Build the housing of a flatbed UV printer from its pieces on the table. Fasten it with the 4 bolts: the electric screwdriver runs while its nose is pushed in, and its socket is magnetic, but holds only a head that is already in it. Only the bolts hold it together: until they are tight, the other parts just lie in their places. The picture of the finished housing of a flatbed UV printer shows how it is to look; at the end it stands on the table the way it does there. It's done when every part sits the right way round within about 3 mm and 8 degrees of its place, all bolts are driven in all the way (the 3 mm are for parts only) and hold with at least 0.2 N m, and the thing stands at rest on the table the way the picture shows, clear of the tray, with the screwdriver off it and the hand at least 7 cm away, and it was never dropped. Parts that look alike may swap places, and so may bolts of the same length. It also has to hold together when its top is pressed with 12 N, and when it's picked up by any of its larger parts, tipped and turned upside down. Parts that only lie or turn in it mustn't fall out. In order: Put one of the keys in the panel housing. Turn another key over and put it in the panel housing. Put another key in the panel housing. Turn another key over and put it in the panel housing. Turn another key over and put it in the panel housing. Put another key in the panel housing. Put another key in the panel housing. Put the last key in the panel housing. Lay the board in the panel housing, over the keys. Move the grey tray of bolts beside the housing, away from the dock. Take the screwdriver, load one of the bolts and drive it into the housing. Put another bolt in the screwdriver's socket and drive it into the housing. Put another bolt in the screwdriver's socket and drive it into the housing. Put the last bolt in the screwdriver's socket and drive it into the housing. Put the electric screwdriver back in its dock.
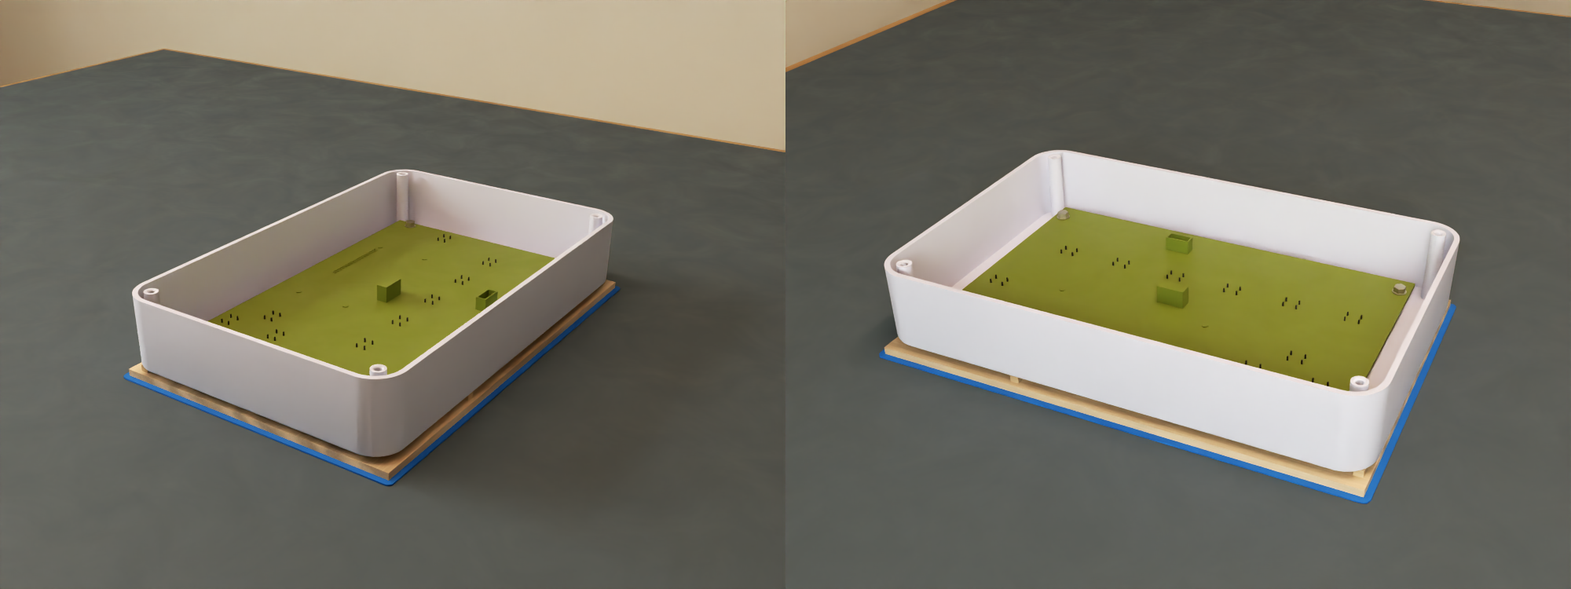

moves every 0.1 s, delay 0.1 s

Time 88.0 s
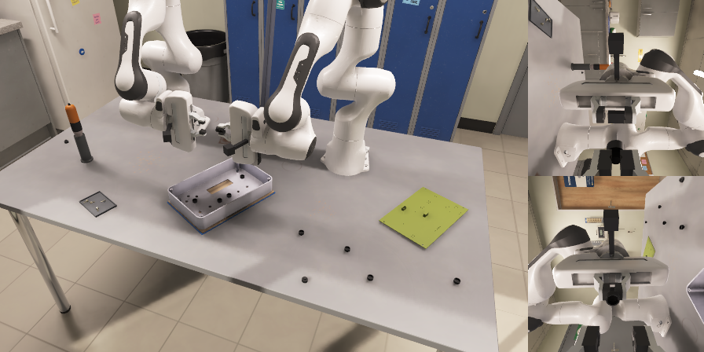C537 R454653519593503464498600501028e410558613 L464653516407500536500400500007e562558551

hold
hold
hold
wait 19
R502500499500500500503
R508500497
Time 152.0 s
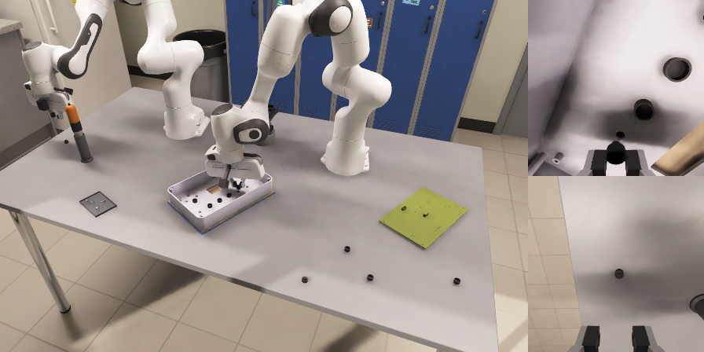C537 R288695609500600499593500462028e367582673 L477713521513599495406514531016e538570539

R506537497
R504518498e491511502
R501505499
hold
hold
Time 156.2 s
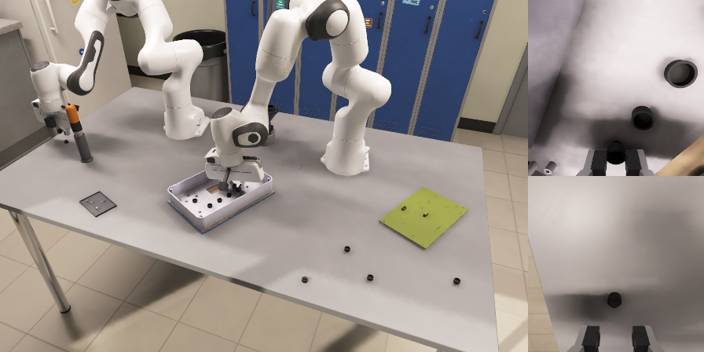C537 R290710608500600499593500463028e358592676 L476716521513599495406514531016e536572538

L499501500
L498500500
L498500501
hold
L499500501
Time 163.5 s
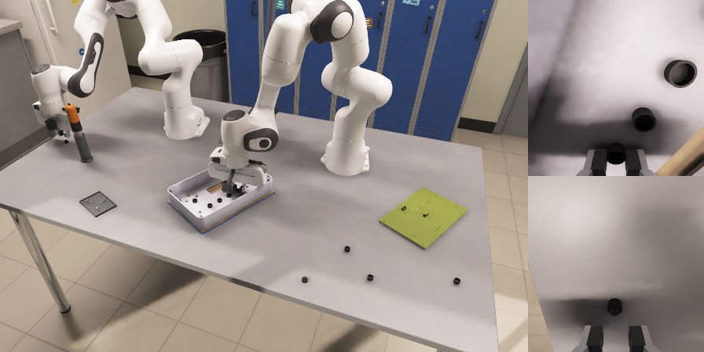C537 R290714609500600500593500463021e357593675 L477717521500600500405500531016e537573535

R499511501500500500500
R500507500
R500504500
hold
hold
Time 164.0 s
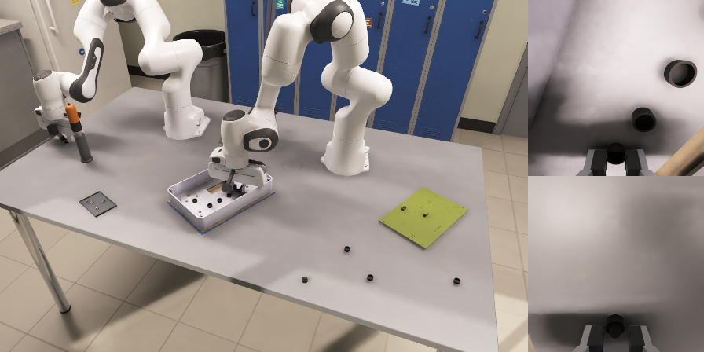C537 R290719609500600500593500463021e354596675 L477717521500600500405500531016e537573535

R500500500500500500480
hold
hold
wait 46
L500501500500500500514
L500501500500500500505
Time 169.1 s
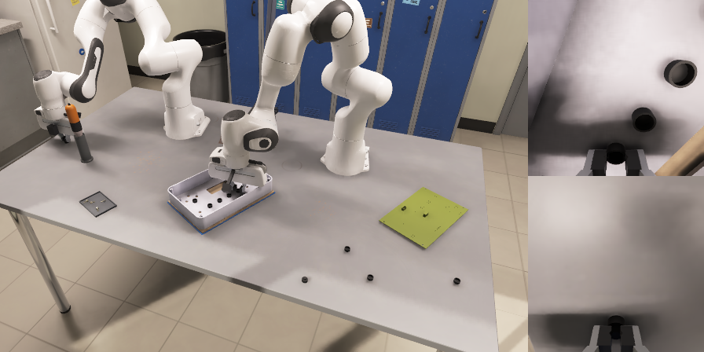C537 R290719609500600500593500463007e354596675 L477717521500600500405500531016e537573535

hold
hold
hold
hold
R500496500 L500495500
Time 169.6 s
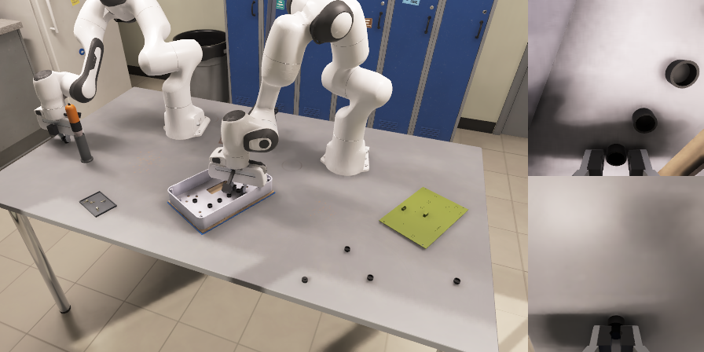C537 R290719609500600500593500463007e354596675 L477717521500600500405500531021e537573534

R500485500e508493503 L501485500501500499500
R499472499 L501477499504500497500
R498460496 L500475498510500493504
R499453492501501499500 L500476498515500491500
R501451487502504497500e517477492 L500476498517500491500
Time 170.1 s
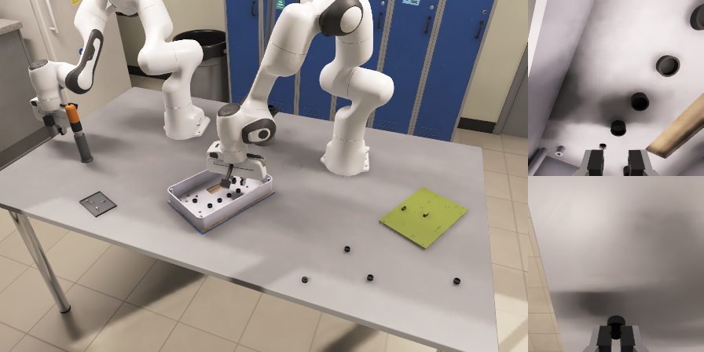C537 R289706608500600500593500463007e359591675 L477708521506599509405503532025e543569536

R502452481503507494500 L501474497518500492500
R503455477504510492500 L500472496519500494500
R505459475505512490500 L500469496520500498500
R509466475507514490500 L499467496520499503500
R512471475507514490500 L499466495518498507504
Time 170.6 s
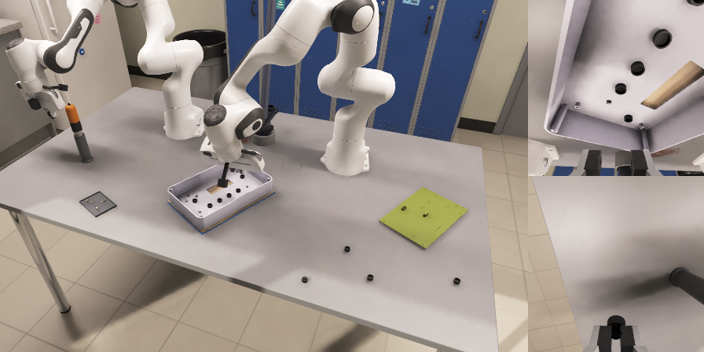C537 R291682597513599505585492448007e365580668 L477694519515591540406501533025e550567534

R514475475508514490500 L498469495515497511500
R514478476508514490500 L498472496512496515500
R515480475508514490500 L498475497509495517500
R516483476509514490500 L498476497506495517500
R518484477509514491500 L498479497505495517500
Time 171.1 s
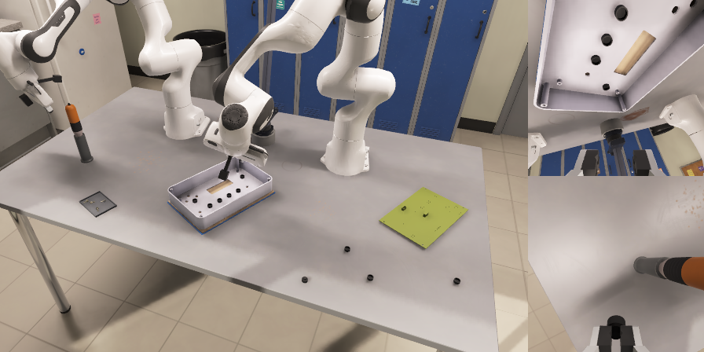C537 R299670585532594513566488426007e362576657 L476679517490581558408471525029e557562540

R519485477509514492500 L498482496504495518500
R519486478509514492500 L497484497503494518503
R520487478510514492500 L496484498502494518500
R521488479510514492500 L497485498501494518500
R522489478510514492500 L497485497501494518496
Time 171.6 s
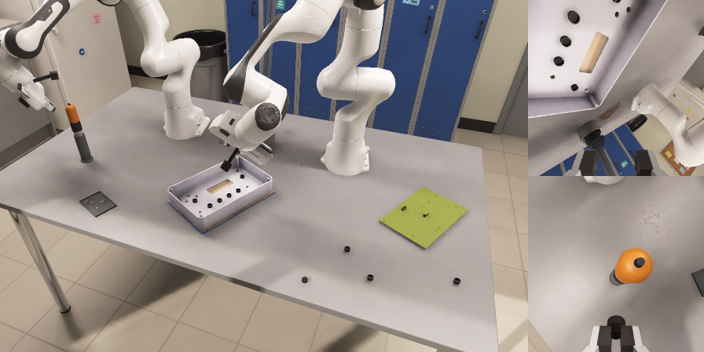C537 R309663573549585518543494410007e359575646 L474669516460569560421441514032e561559550

R523490479511513492500 L497486498501494518500
R524490479511513492500 L496487498501494518500
R525491480511513493500 L496488498501494518500
R526492480511513493500 L497489498500493518500
R526493479511513494500 L497489498500493518500
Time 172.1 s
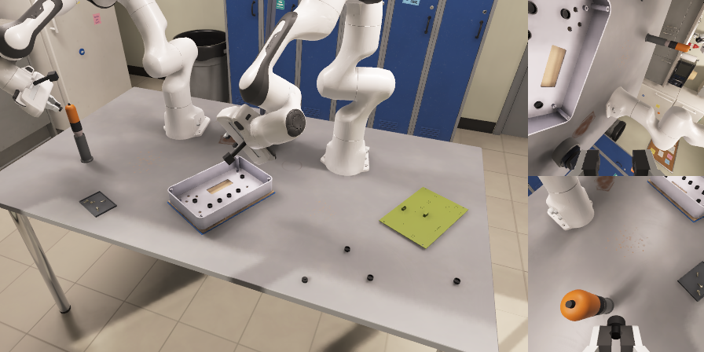C537 R322658562565574520519510402007e357575638 L473662515433550554443418506028e562557557

R527493479511513494500 L496489499500494518500
R528493479511513493500 L496489498501494518500
R529494479512513493500e498501492 L495489499501493519500
R530494479512513494500 L495491499500493519500
R532495480512513494500 L495491500500493518500
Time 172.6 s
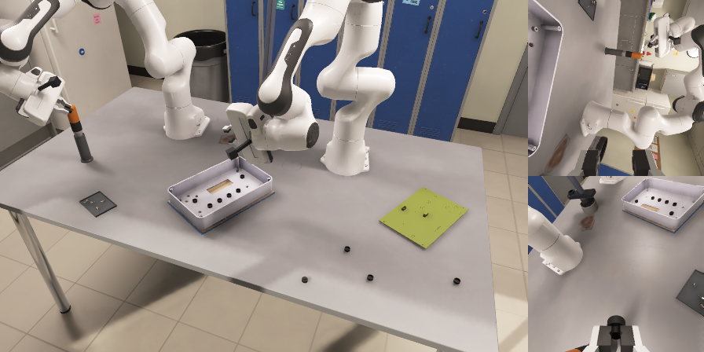C537 R336654551577562518497531405007e357575632 L470657514414524545474403501028e563557558

R533496481512513494500 L494491500500494518500
R534498482512512493500 L491491502500495516500
R534497482512512493500 L487493504501496510500
R534496482512512494500 L487495505501498505500
R535496482512512494500 L492498503
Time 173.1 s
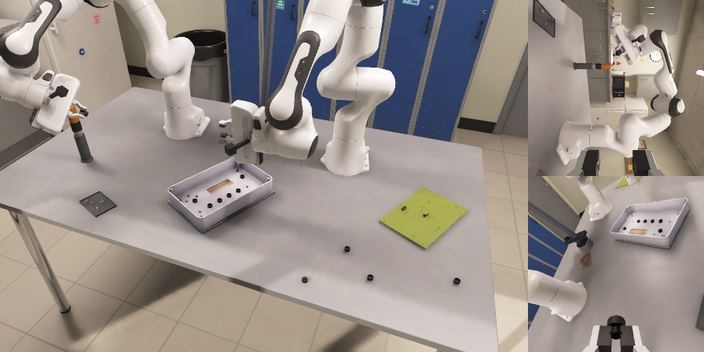C537 R354652541586549512482553417007e359573628 L465652515407501537499400500028e563558553

R537497482512512494500e508494496
R538498483513513493500
R539499484513513493500
R540500483512512493500
R541500483512512493500
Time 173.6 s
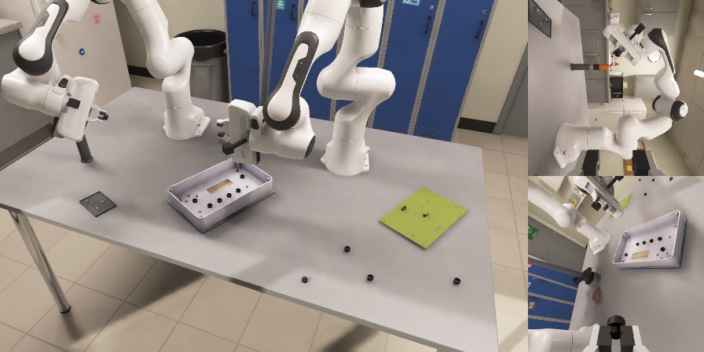C537 R374651532593536503473574438007e364569624 L464652516407500536500400500028e562558552

R541499484512512493500
R543499485512512493500
R544501486512512492500
R546502487512512491500
R548502487512512491500e513494495
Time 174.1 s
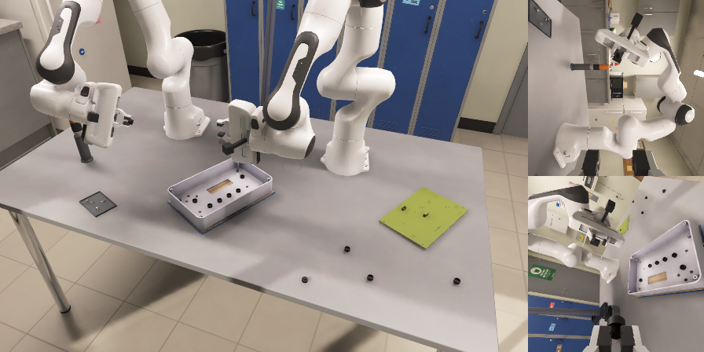C537 R397650524597524490474589463007e372565620 L464652516407500536500400500028e562558552

R549502487511511491500
R549501489511511491500
R549501492511511490500
R550502494510511490500
R551502497509511490500
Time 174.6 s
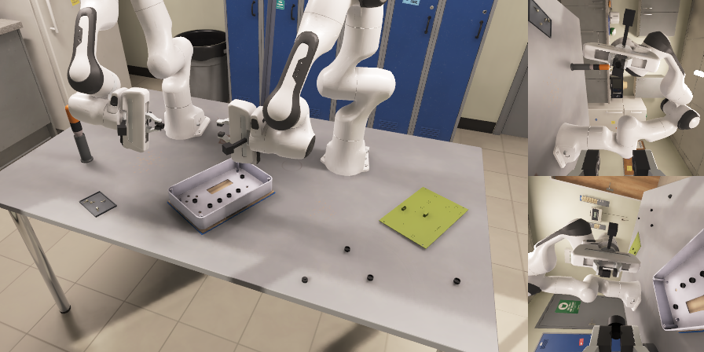C537 R423651518596510476487598488007e378563617 L464652516407500536500400500028e562558552

R553502499508509491500
R553502500506508492500
R551503502503505494500
R544503504502503497500
R532502503e510498492
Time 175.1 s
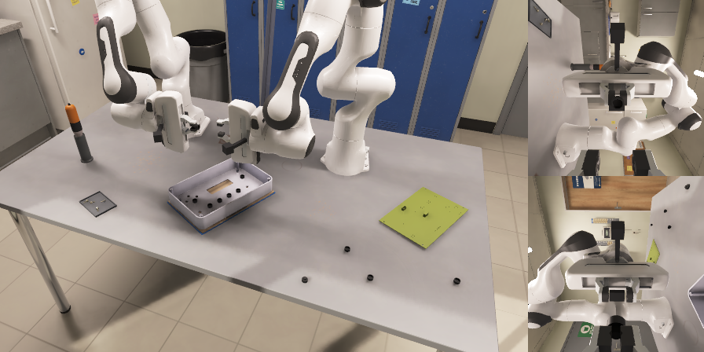C537 R450652518593499464501600500007e380563613 L464652516407500536500400500028e562558552

R520500501
R510500500499500501500
hold
hold
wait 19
L498500500500500500503
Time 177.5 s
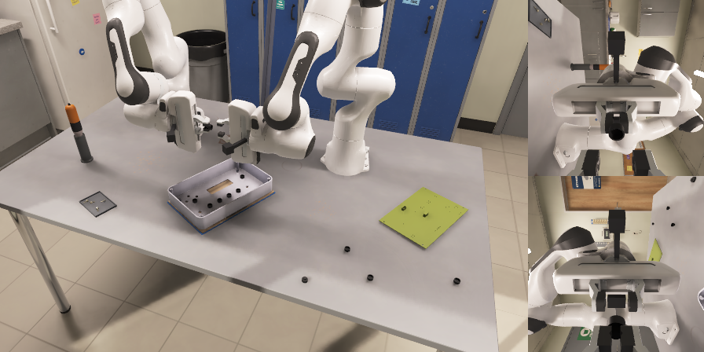C537 R457652518593500463500600500007e383563610 L464652516407500536500400500028e562558552

L492500502500500502500
L487500503501500502500
L488500504501500501500
L491499503500500501503
L494499503500500500503
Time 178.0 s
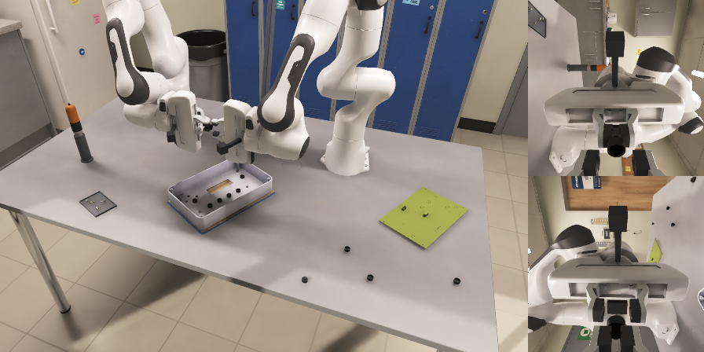C537 R457652518593500463500600500007e383563610 L460652517407498536502400499028e561559549

L497500502500500500496
hold
hold
L500500500500500500474
hold
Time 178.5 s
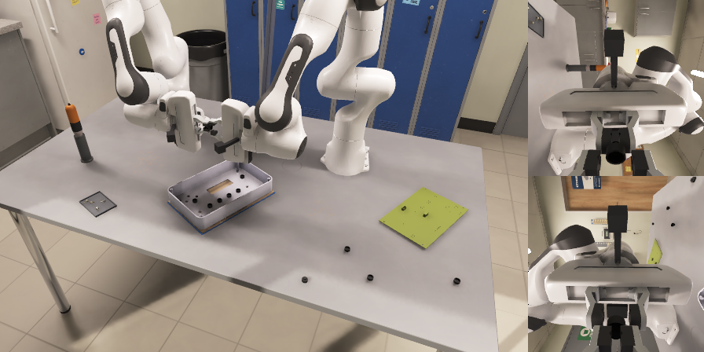C537 R457652518593500463500600500007e383563610 L458652517407497536502400499019e561559549

hold
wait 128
R500500500500500500515
hold
hold
hold
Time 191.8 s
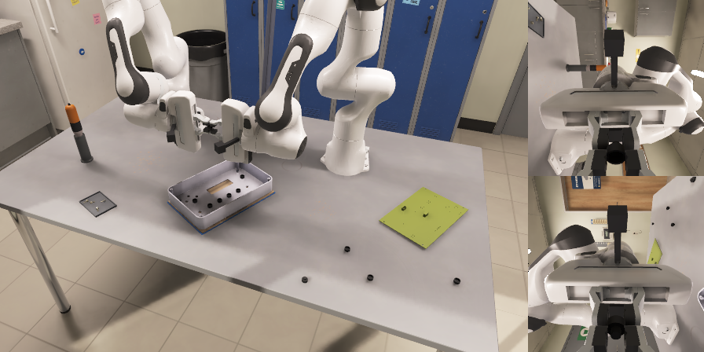C537 R457652518593500463500600500021e383563610 L458652517407497536502400499015e561559549

R497500501 L502500499
R489500503 L510501496500500499500
R480501501501499501500 L517503493499501496500
R473502494504498505500 L514505492497503490500
R470504486507496509500 L507508493495505485500
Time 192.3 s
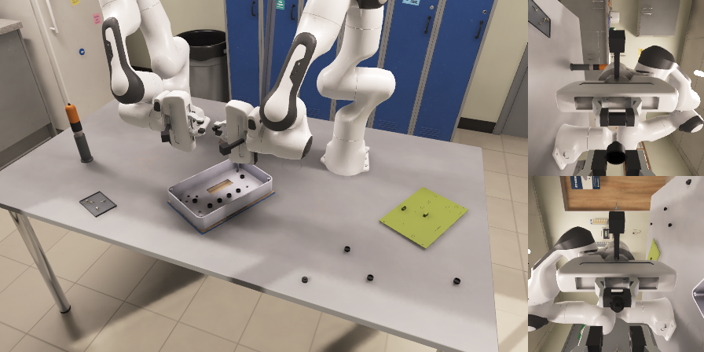C537 R451652518593501464499600501022e381563612 L463653515407502537498400500015e562558551

R470505483510495512500 L502509495494506483500
R472505484511495514500 L501509495494506483500
R473505485510495515500 L500510496494506482500
R473506486510495515500 L500511495494507482500
R471506486510496515500 L498512496494507483500
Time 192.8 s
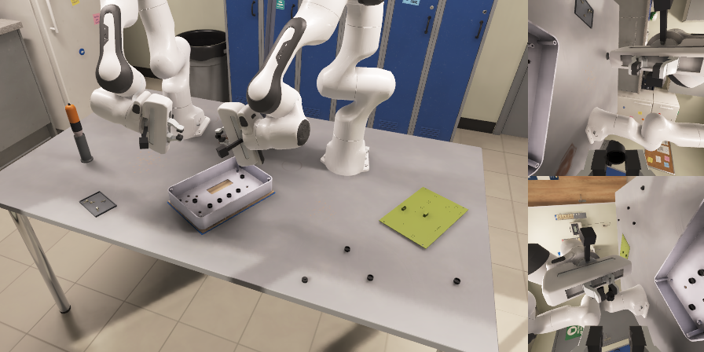C537 R436655510592529475475595518022e389560612 L464658513417533545468406512015e562558555

R470507487510496515500 L498512496494507483500
R470507487509496515500 L497512496493507483500
R469507488509496515500 L497512495493507484500
R468507489508497516500 L496513495493508484500
R466507489508497517500 L495514494493508484500
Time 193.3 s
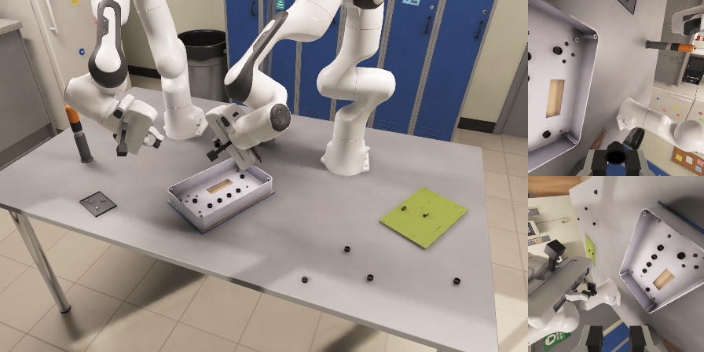C537 R420658504582556489449580531022e388562608 L463664510438561550444422527015e560559551

R466507491507497517500 L494515493492508484500
R465508493506497517500 L494517492492508485500
R464508495506498517500 L494518492492508485500
R464508497505498518500 L494519492492509486500
R463507499504498518500 L492519493490509486500
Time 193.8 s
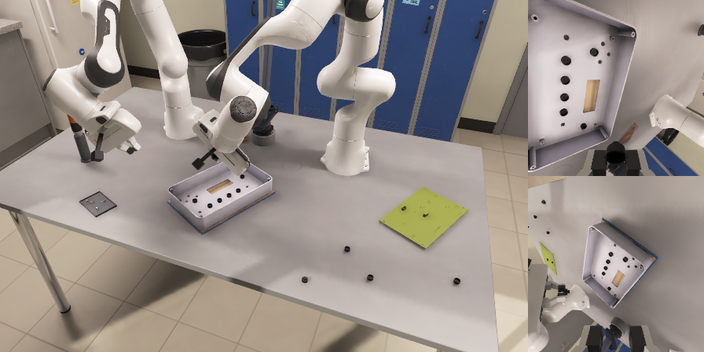C537 R401663500560580501426556537022e384564604 L460673506467582547430445546015e556562541

R462506501503499518500 L491521492489509487500e487513478
R460506503502499519500 L490522492489509488500
R461507505501499519500 L490523492488509489500
R461507507499499519500 L489524491486510490500
R460507511498500519500 L489526490485510492500
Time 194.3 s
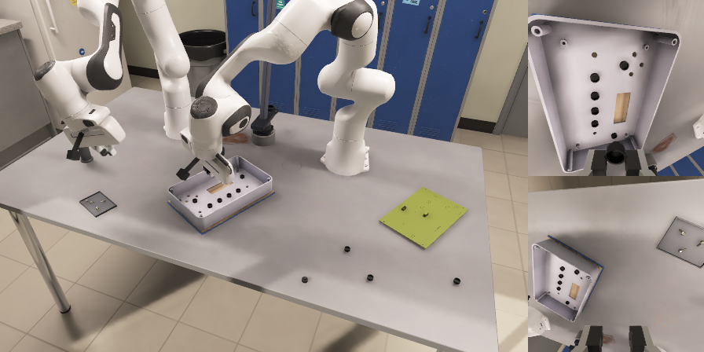C537 R380666501530595505411526538022e386564603 L455684502494594532430473566015e548569530

R460506516497500518500 L489527490484509494500
R459506521497500517500 L489527491483509496500
R461505526497500513500 L488528491483509498500
R466503526498500509500 L489530490483509499500
R474501520 L491533491483508500500
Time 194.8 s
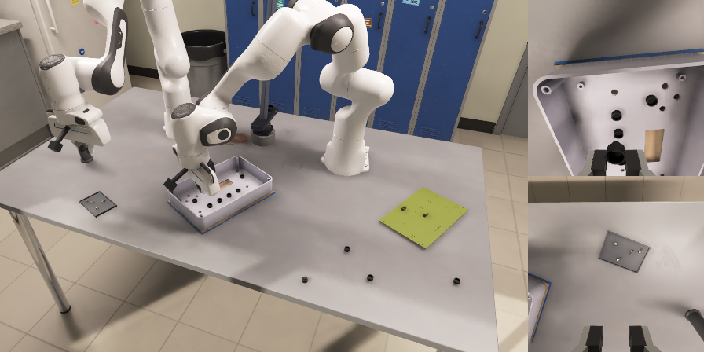C537 R359669511503600501407502537022e393561608 L449699496506600504441500581015e537577527

R484501513 L492533494486507502500
R492501506 L495529497492504502500
L499521498
L500511499499500500500
L500503500
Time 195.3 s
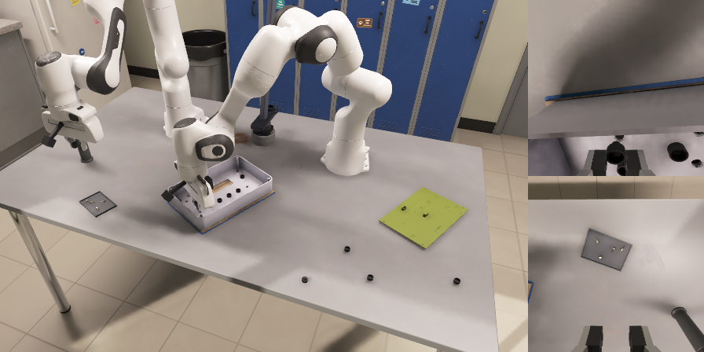C537 R353669515501600500407500537022e395560610 L446713494505599488447513584015e527585526

hold
R501500501
hold
R500500500
hold
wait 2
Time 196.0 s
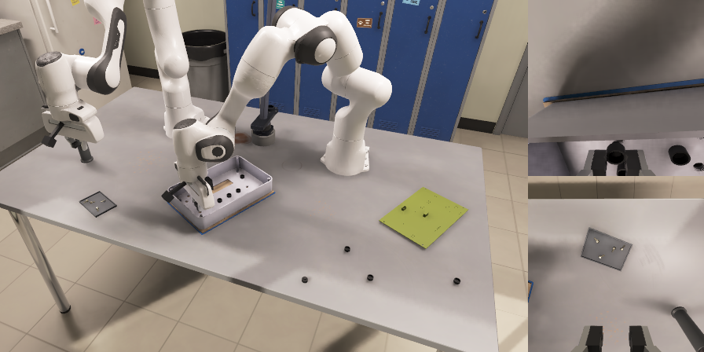C537 R353669515501600500407500537022e395560610 L446713494505599487448514584015e527585527

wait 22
L500501500
L500503500
L501504500
L501504500
L500503500
L500503501
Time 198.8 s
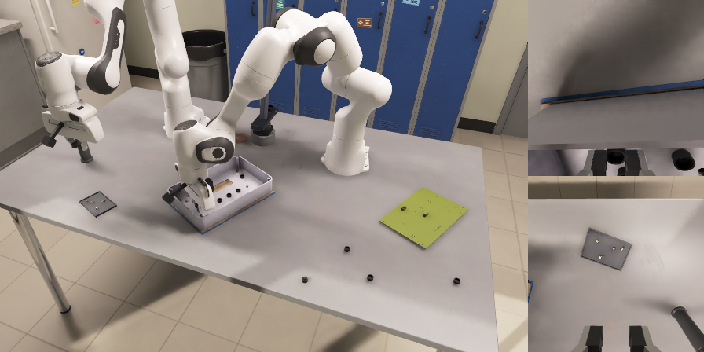C537 R353669516501600500407500537022e395560610 L447715494505599487448514584015e526586526

L499503501
L500503500
L500503501
hold
L500503502
L500503503
hold
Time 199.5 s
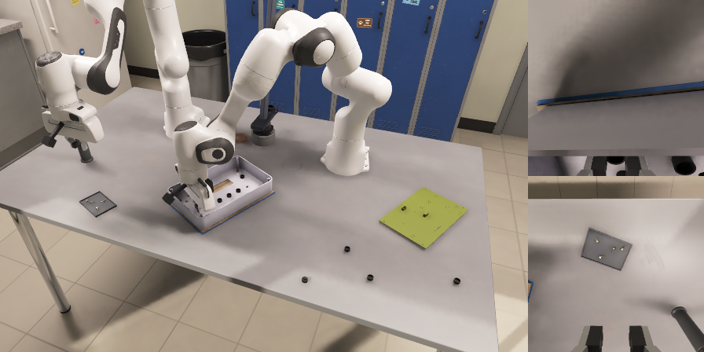C537 R353669516501600500407500537022e395560610 L446715494505599487447514584015e526586526

L500503503
hold
L500501501
L500502501502500501500
L501502500505500502500
